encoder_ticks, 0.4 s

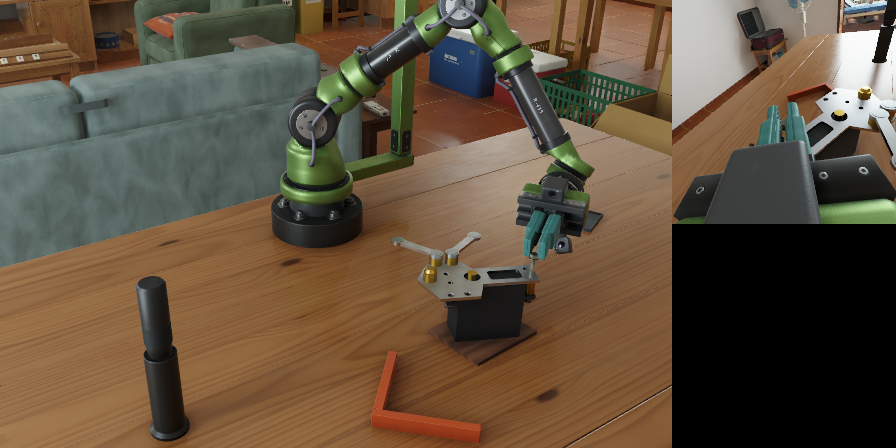R joints -50 46 -17 101 -101 94 116, 456 74 147, 50 -86 -13, -87 -50 -1, 9. Camera 1062 -653 647, -74 49 -46, 55 84 0
1483,2570,1860,3200,903,3119,3371,9

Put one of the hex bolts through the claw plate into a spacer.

1486,2586,1864,3197,905,3116,3385,0
